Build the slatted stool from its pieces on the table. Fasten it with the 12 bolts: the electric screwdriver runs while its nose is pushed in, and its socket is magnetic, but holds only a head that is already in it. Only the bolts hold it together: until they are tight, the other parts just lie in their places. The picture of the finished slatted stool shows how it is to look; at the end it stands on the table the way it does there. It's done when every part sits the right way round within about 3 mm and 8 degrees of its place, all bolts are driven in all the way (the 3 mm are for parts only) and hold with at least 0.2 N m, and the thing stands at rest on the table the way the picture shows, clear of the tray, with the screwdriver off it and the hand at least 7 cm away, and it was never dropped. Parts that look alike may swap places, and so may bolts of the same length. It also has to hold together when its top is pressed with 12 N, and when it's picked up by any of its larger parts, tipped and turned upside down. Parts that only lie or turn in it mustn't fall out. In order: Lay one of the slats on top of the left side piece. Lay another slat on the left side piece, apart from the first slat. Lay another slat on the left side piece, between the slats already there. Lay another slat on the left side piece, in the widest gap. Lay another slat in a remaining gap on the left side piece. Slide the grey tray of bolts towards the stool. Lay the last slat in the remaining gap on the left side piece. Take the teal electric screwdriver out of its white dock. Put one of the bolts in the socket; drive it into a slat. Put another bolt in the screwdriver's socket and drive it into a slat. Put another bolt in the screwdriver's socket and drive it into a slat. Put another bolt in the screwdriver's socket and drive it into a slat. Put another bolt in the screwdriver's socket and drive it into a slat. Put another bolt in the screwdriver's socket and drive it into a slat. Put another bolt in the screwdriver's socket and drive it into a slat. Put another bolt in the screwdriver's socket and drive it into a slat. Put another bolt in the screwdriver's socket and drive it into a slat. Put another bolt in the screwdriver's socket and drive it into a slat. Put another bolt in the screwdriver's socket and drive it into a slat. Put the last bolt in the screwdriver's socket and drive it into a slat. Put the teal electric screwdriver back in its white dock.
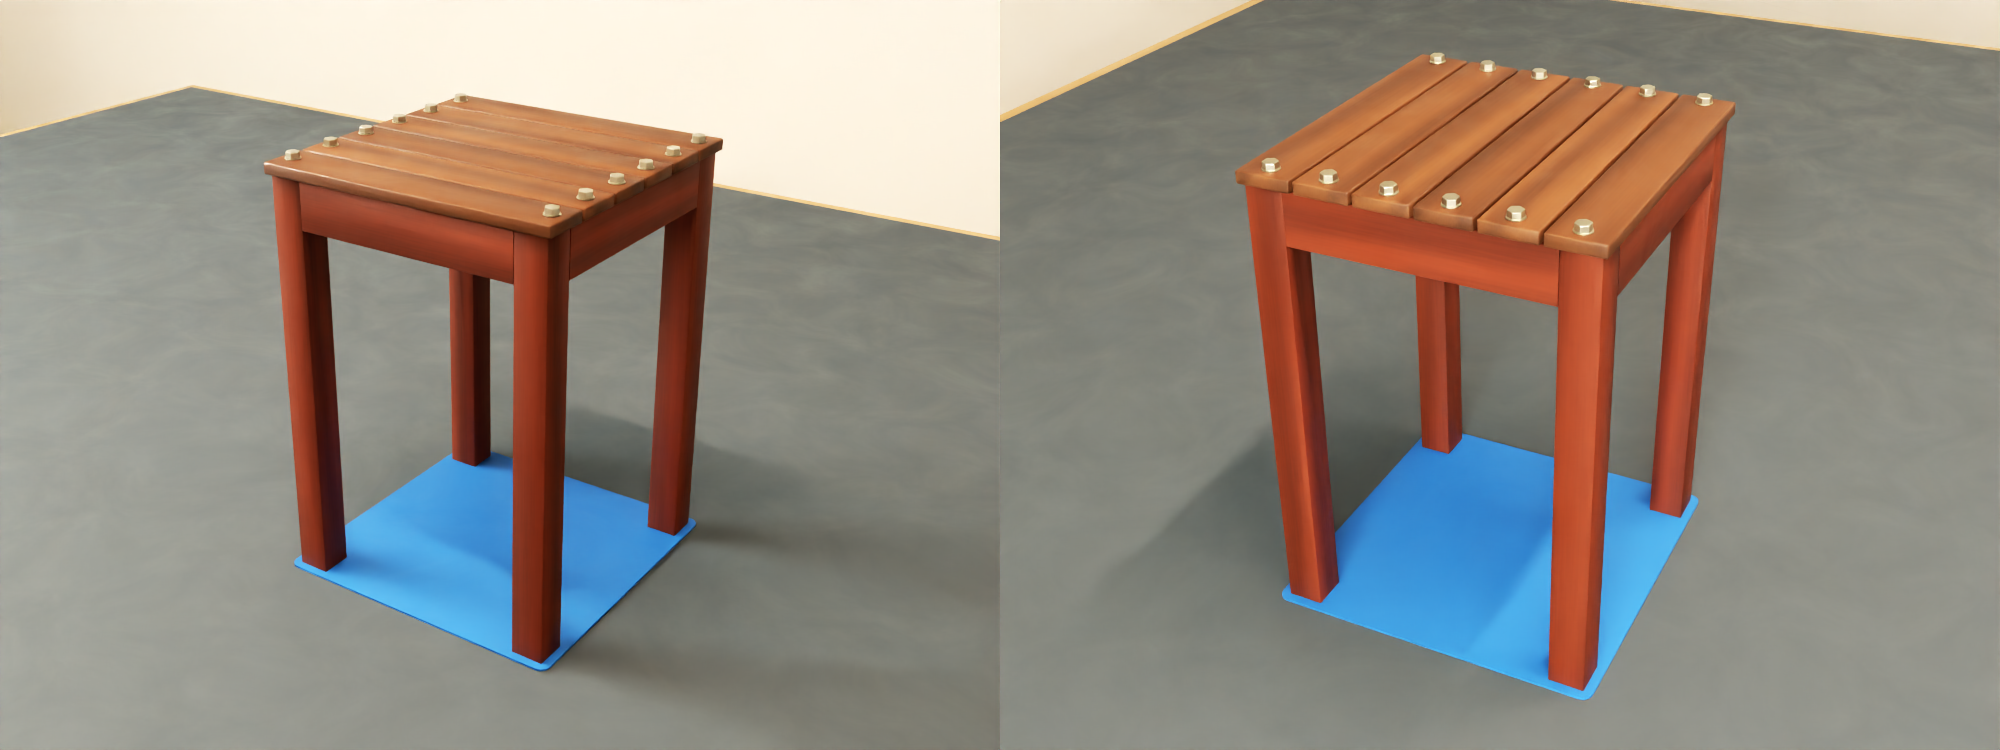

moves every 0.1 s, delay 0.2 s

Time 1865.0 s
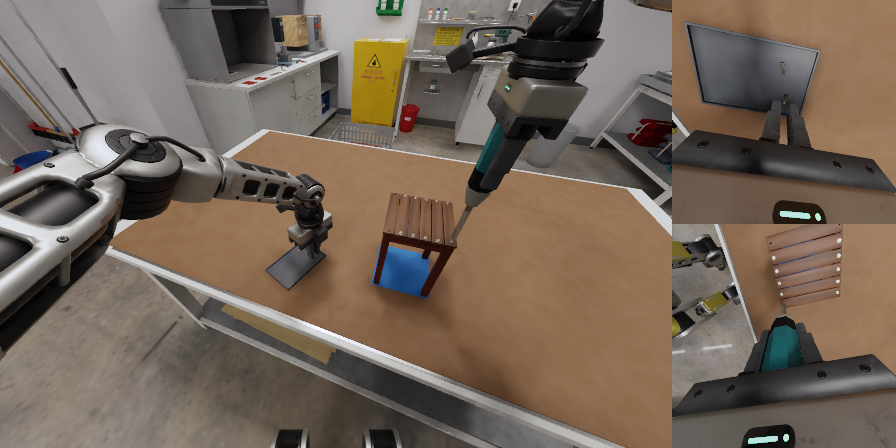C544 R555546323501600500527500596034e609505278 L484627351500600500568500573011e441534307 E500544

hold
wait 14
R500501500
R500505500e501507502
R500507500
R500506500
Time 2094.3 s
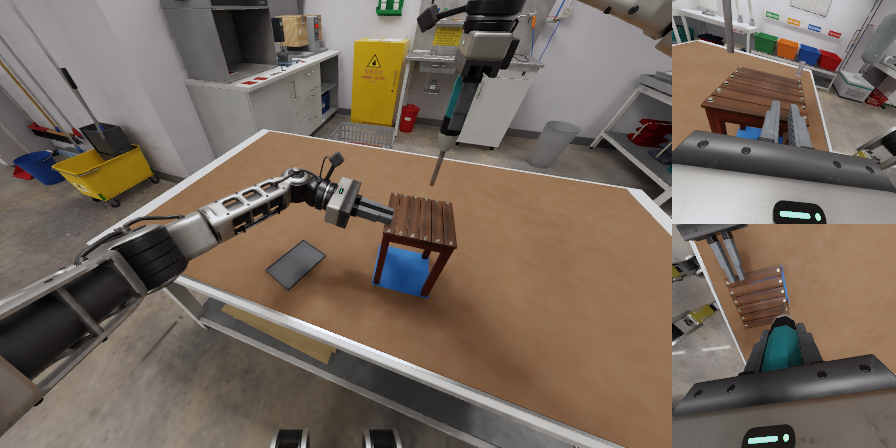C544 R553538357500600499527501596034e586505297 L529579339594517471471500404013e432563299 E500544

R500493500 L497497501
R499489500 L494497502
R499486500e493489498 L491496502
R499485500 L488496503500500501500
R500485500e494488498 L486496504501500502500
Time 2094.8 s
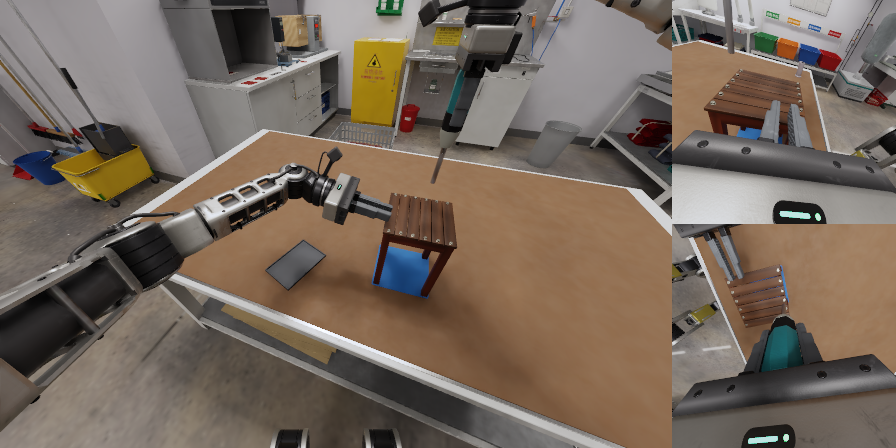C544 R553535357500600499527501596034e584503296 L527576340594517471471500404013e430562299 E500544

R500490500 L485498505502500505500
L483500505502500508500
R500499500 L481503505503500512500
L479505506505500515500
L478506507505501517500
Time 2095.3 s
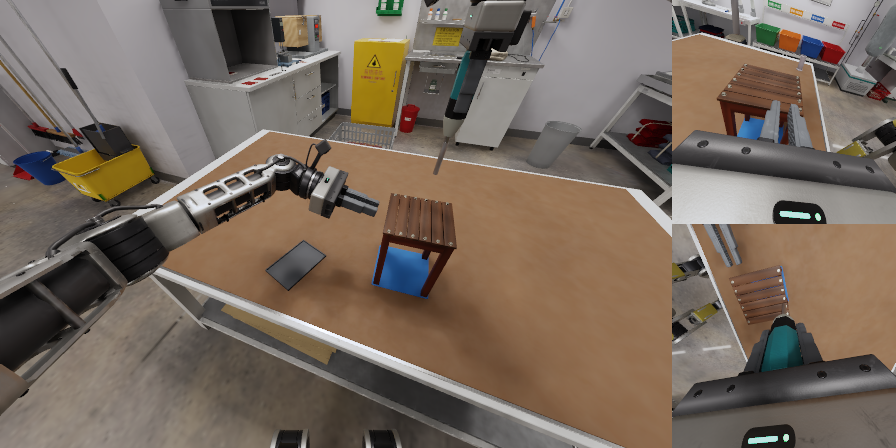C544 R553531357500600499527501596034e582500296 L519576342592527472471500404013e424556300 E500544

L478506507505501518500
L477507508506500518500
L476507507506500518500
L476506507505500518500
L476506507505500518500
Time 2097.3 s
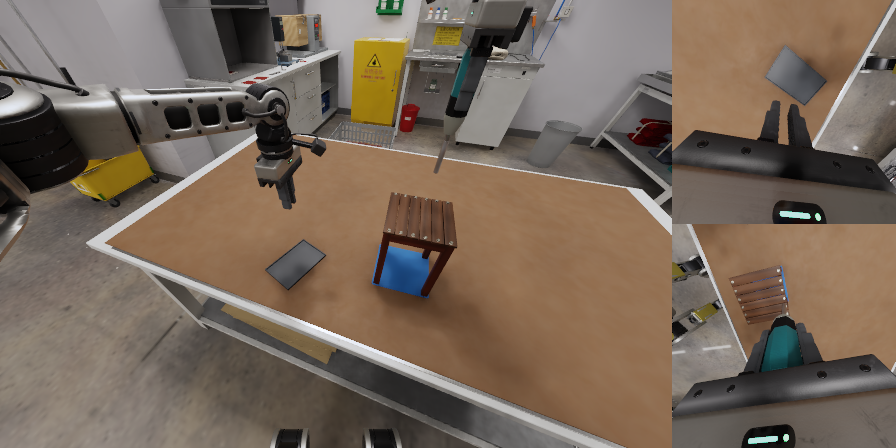C544 R553530357500600499527501596034e582499296 L471585356501600499471500404013e422521304 E500544

hold
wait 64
R502499499 L502500500500501500500 B500500492
R510499495500502500500 L510500502500502500500 B500500477
R523499490500505500500 L522500504500505500500 B500500460
R532498487500507501500 L531499504500506500500 B500500446
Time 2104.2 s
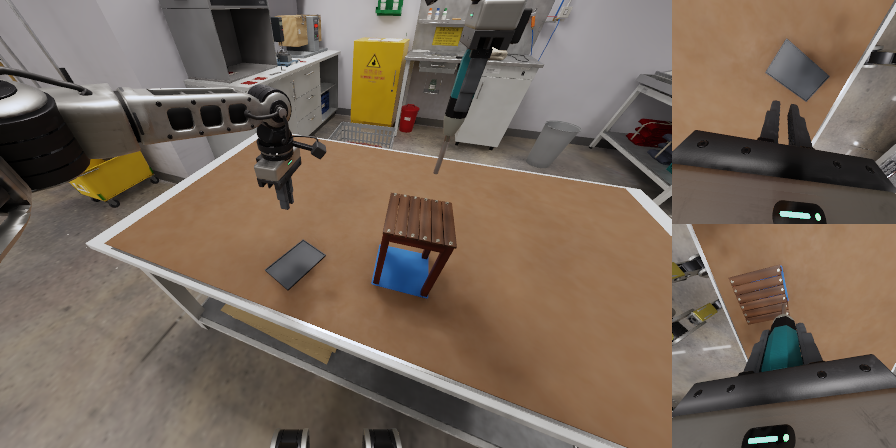C544 R556531356500600499529501596034e586499293 L473586357500600499469500405013e426522306 E500544

R531498486500506501500 L532499504500506500500 B500500437
R523498487500505500500 L525499503501505500500 B500500433
R514498491 L515500502501504500500 B500500435
R504498497 L504500500 B500500442
R493499503500499500500 L493500499500499500500 B500500453
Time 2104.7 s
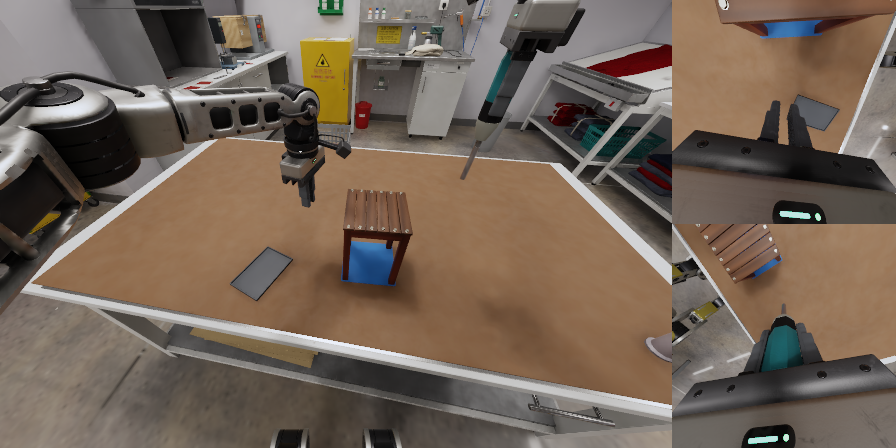C544 R575532345500600499542501591034e601502279 L493587357500600500456500410013e443524309 E500544

R482499508500497500500 L482500498500496500500 B500500468
R473499513500495500500 L479502497500495499500 B500500485
R471500515499493500500 L470503497500493500500
R471498512500494499500 L470500495500494499500
R480498507501496499500 L480499495500496499500
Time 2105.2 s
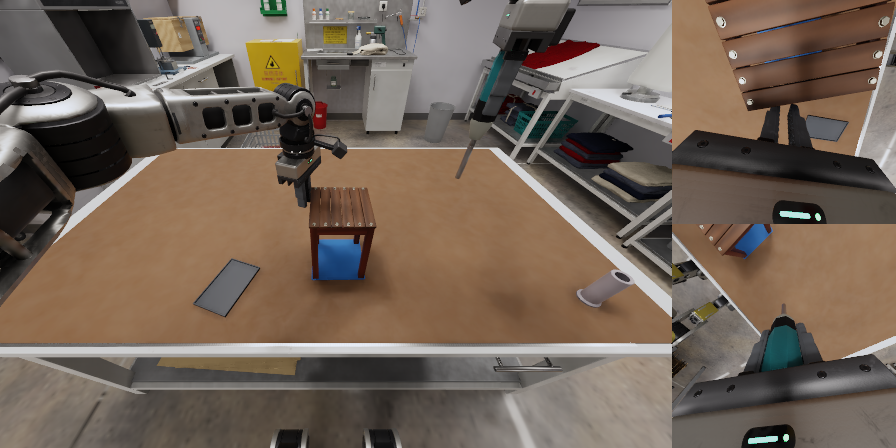C544 R561533354499600499533501595034e587502294 L478588358499600499465499406013e427524306 E500544

R491499503 L491499497500498500500
R499499501500499501500
hold
hold
hold
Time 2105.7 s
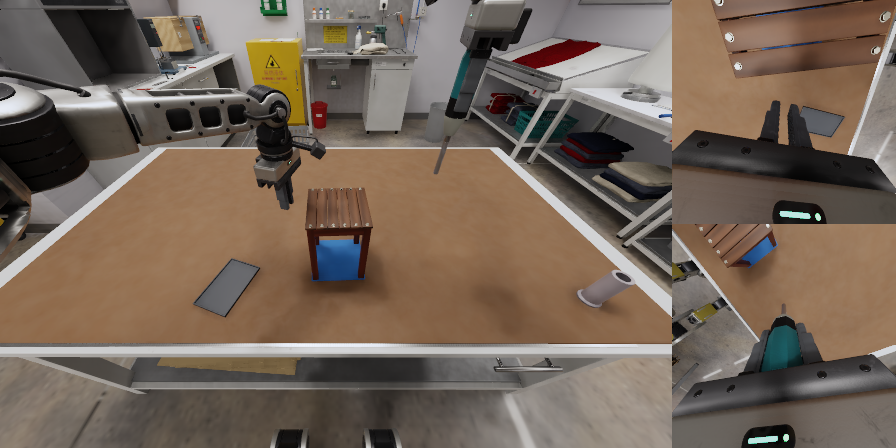C545 R553532357500600499527501596034e582502296 L470587356500600500471500404013e422524304 E500544

R500499500
hold
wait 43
R504500498500499500500 L496498499
R510502495 L491496498
R519505492500498500500 L483491497
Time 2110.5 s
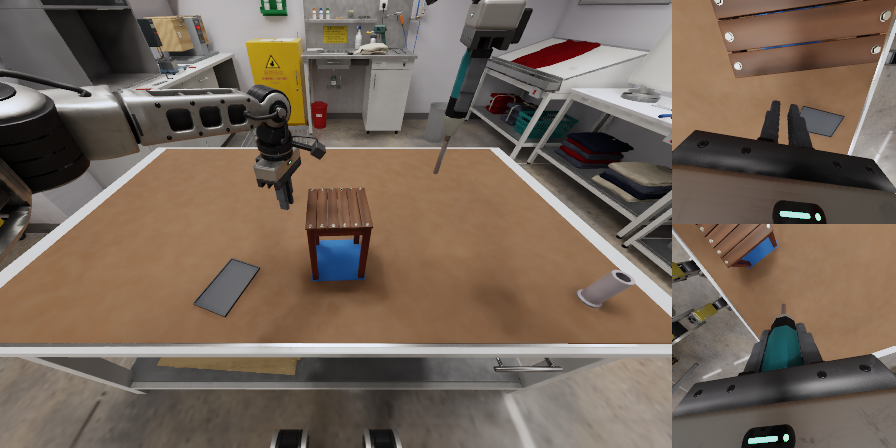C545 R555533357500600499526501597034e583502296 L469587356500600500471500404013e421524304 E500544

R528509490500496500500 L475487495
R536513487500495500500 L468484493
R543514485500494500500 L464482491
R547514483500493500500 L466483491
R547514482500493500500 L473486493
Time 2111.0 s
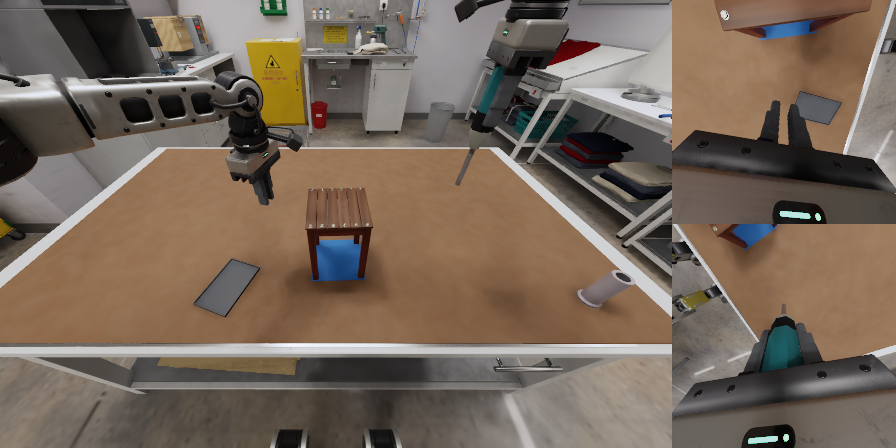C545 R570539351500600500519500598034e598506289 L456580353500600500471500404013e409520298 E500544

R546514483500493500500 L483492496
R546515484500494500500
R547515484500494500500
R547515484499493500500
R547514483500493500500
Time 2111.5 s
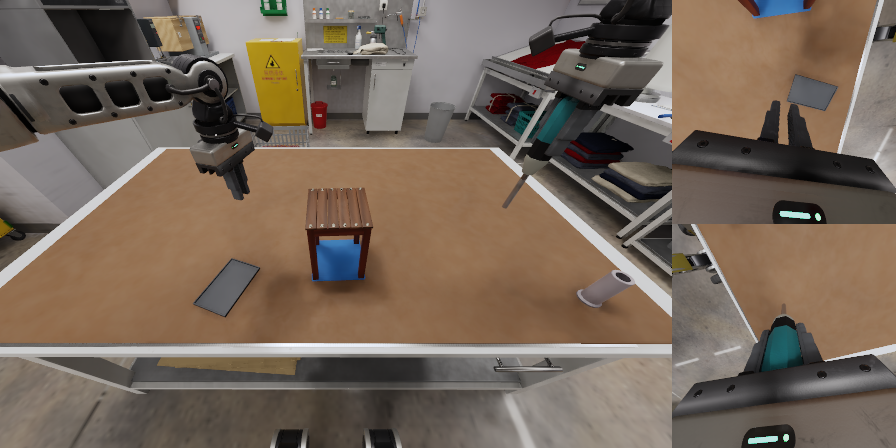C545 R598548341500600500505500600034e614514276 L448576352500600500471500404013e404519294 E500544

R547514483500494500500e517509476
R547514483500494500500
R547514483500493499500
R547516483500493499500
R547516482500494500500
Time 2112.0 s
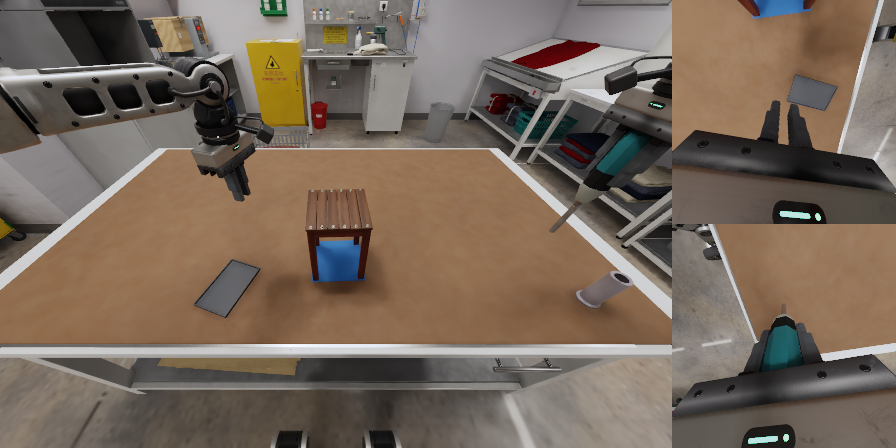C545 R623557332500600500492500600034e622520263 L448577352500600499471500404013e404519295 E500544

R547515482500494500500
R547514483500493499500
R544513485500493499500
R541512486500494500500
R536510488500495500500
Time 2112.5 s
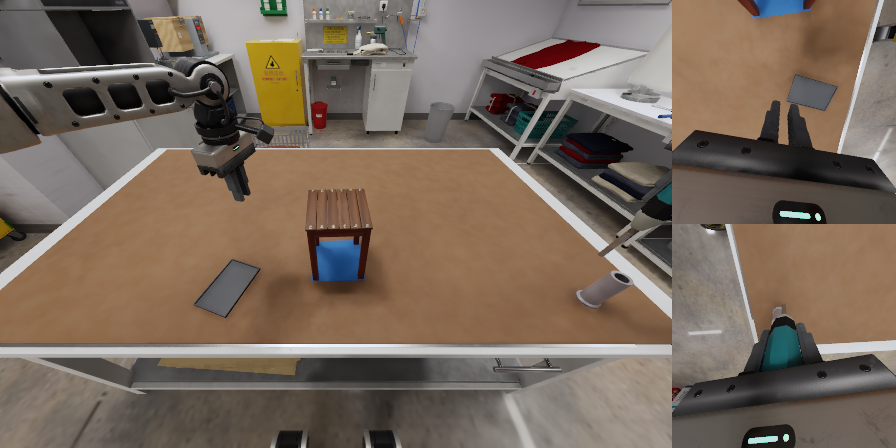C545 R646565324500600500481500598034e626525256 L448577352500600500471500404013e404519295 E500544

R529509490500496499500
R517505494500497499500
R506501497
hold
hold
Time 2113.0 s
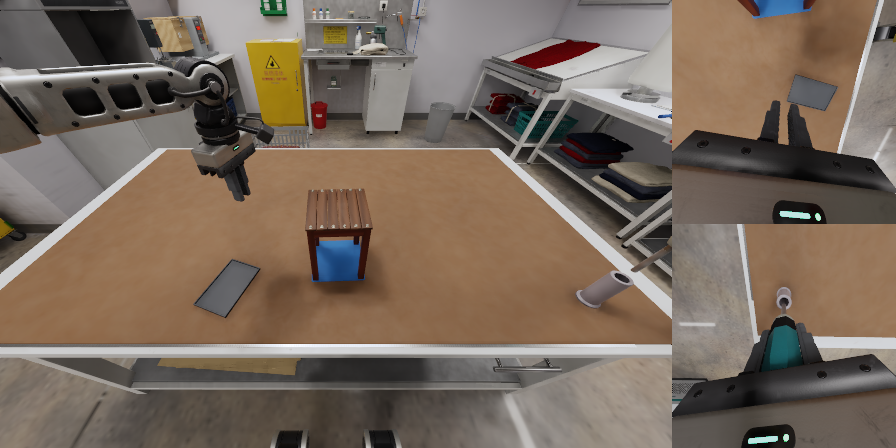C545 R659570320501600500475500597034e626526256 L448577352500600500471500404013e404519295 E500544

hold
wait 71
R500501500
R501505500
R501511500
R500518500
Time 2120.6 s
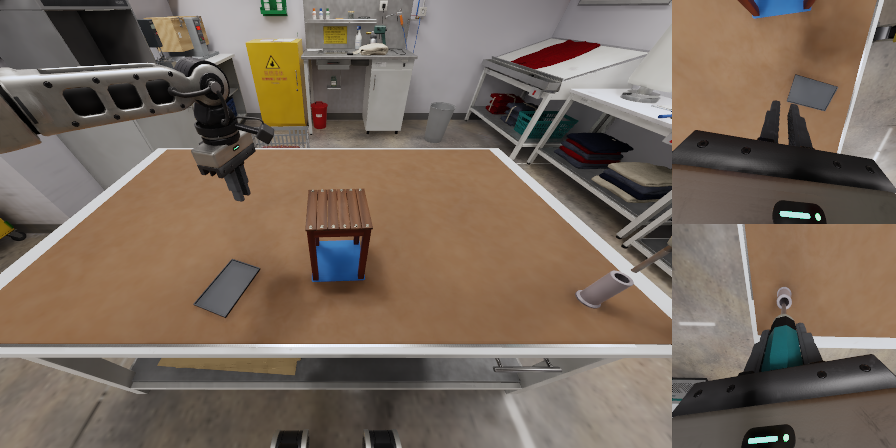C545 R659570320501600500475500597034e626526256 L448577352500600500471500404013e404519295 E500544

R499525500
R499530500
R499533500
R500533499
R500528499
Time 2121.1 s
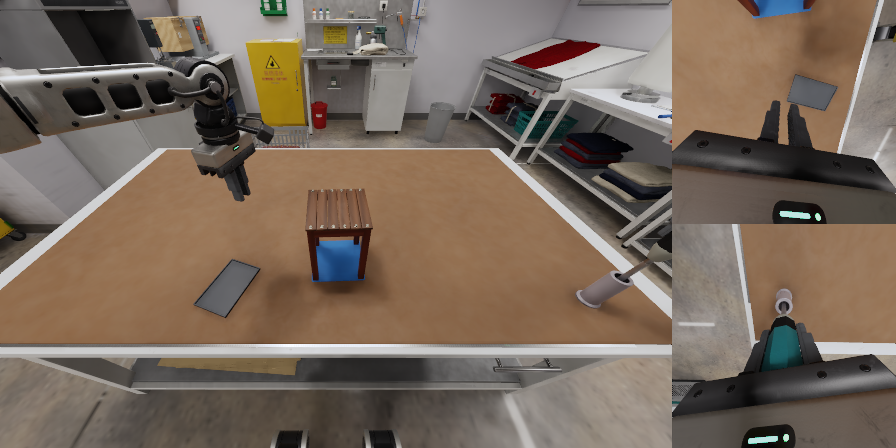C545 R659584320501600500475500597034e626530255 L448577352500600500471500404013e404519295 E500544

R500521499
R500514499
R500509499
R500506500
R500505500
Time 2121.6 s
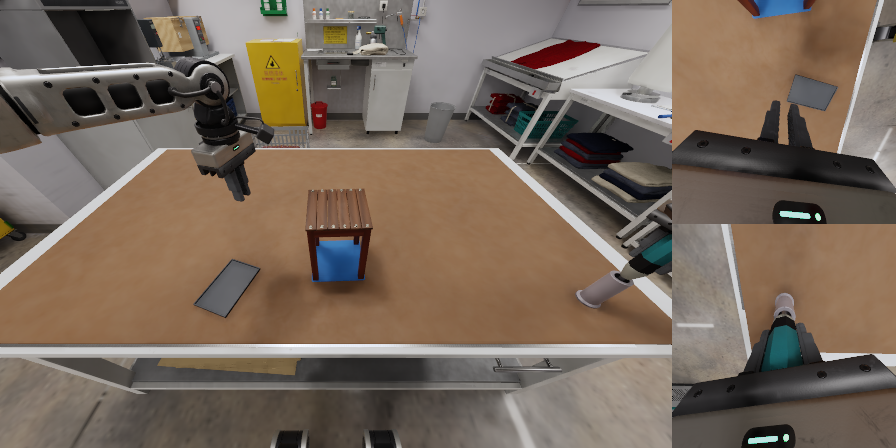C545 R659597319501600500475500597034e626533255 L448577352500600500471500404013e404519295 E500544

R500504500
R500503500
R500502500
hold
hold
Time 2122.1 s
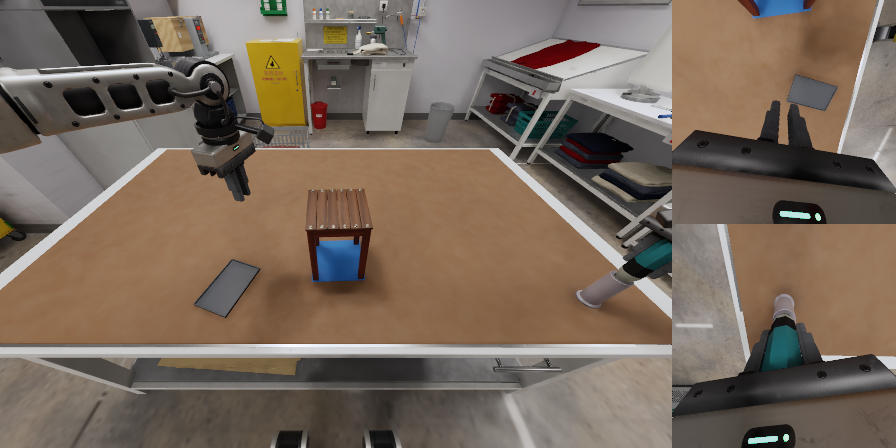C545 R659599320501600500475500597034e626533256 L448577352500600500471500404013e404519295 E500544

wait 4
R500499499500500500530
R500500499
hold
hold
hold
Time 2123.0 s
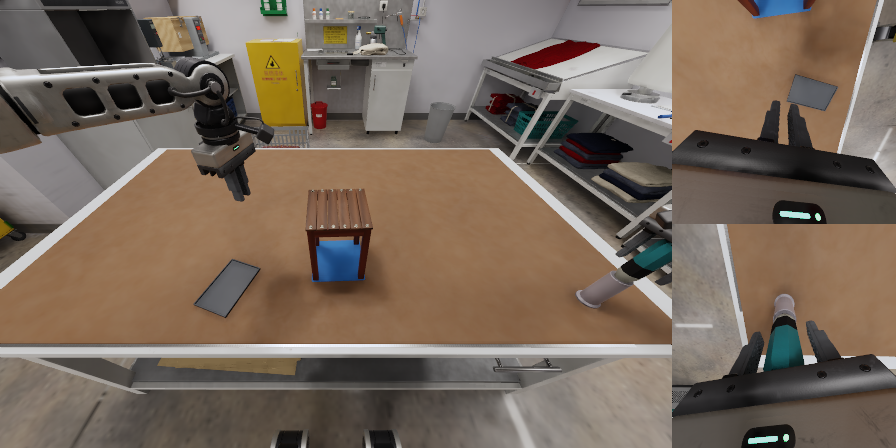C545 R659600319501600500475500597064e626533256 L448577352500600500471500404013e404519295 E500544

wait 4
R500497500
R500493500
R500486500
R500479500
R500473500
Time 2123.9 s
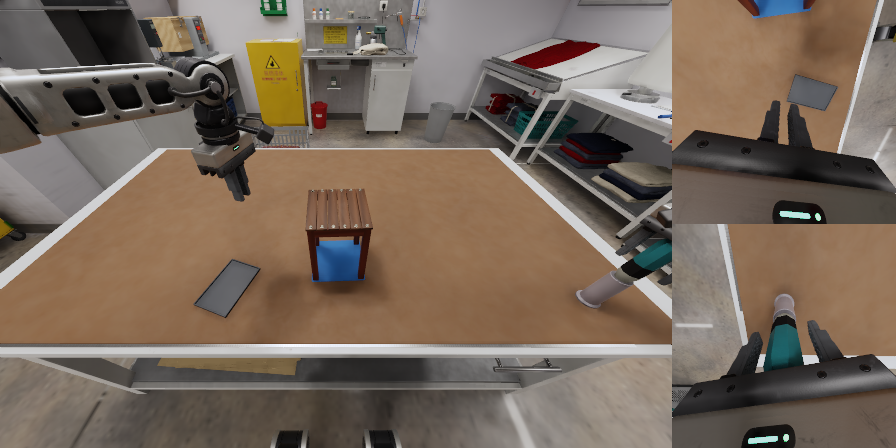C545 R659598320501600500475500597064e626533255 L448577352500600500471500404013e404519295 E500544

R500468500
R500466500
R500467500
R500472500
R500478500
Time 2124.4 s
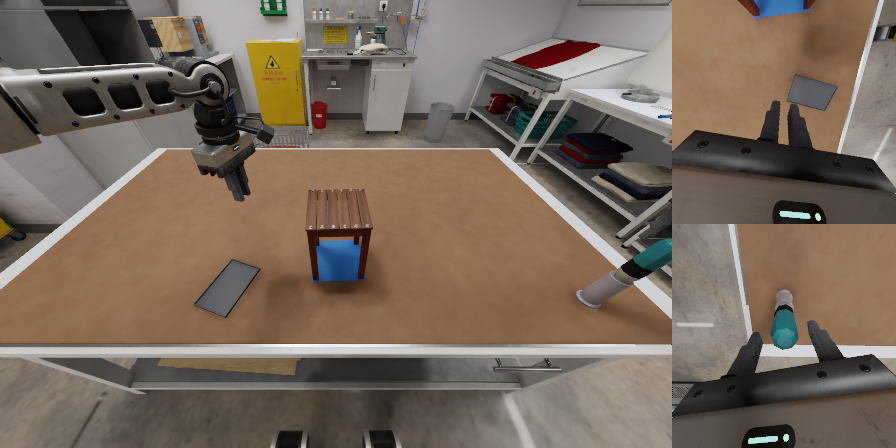C545 R659582319501600501475500597064e627529255 L448577352500600500471500404013e404519295 E500544

R500486500
R500494500
hold
hold
hold
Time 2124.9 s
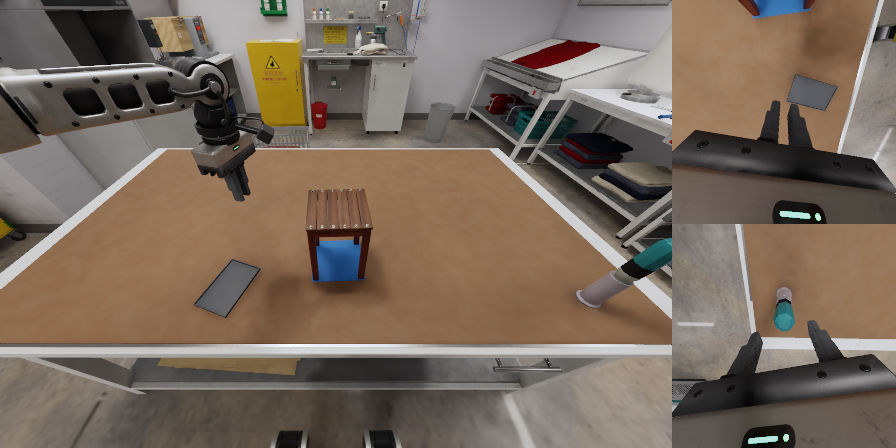C545 R659573319501600500475500597064e626528255 L448577352500600500471500404013e404519295 E500544

hold
hold
hold
hold
hold
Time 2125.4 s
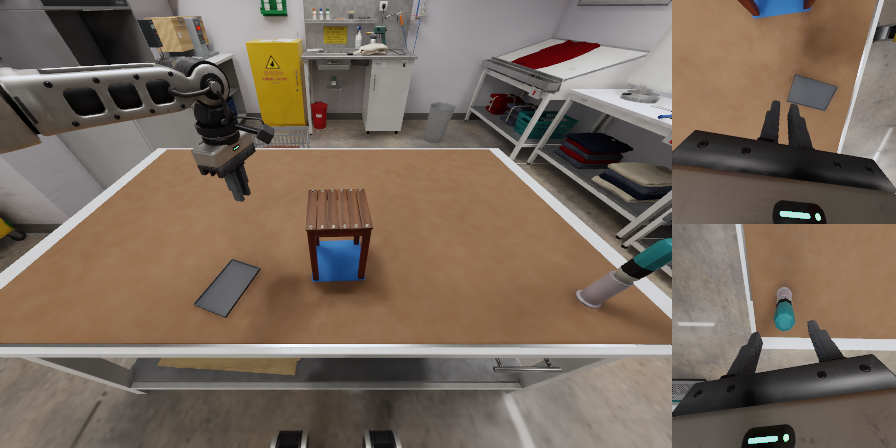C545 R659573319501600500475500597064e626528255 L448577352500600500471500404013e404519295 E500544

hold
hold
hold
hold
hold
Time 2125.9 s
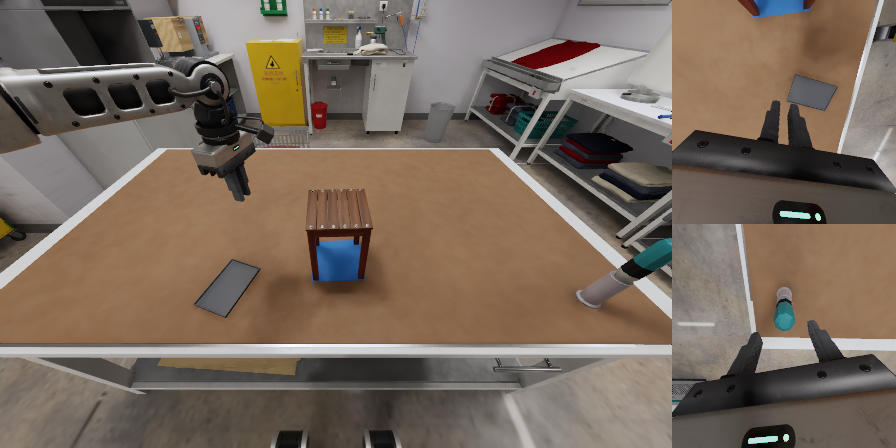C545 R659573319501600500475500597064e626528255 L448577352500600500471500404013e404519295 E500544

done
